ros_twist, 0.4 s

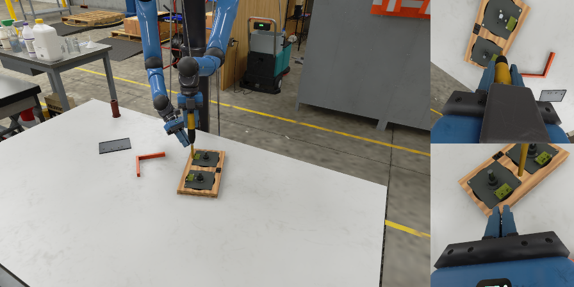R 579 60 65, 47 58 -66, 80 -59 5, 7. L 677 104 227, 14 3 -99, 24 -97 0, 31. Base. Camera 1657 290 791, -83 -8 -55, -9 100 1

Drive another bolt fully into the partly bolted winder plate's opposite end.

right_twist: {linear: {x: 0.027, y: 0.060, z: -0.019}, angular: {x: 0.04, y: 0.10, z: 0.06}}
right_gripper: {position: 0.009}
left_twist: {linear: {x: 0.006, y: 0.002, z: -0.015}, angular: {x: 0.00, y: 0.00, z: 0.00}}
left_gripper: {position: 0.000}
cmd_vel: {linear: {x: 0.000, y: 0.000}, angular: {z: 0.000}}
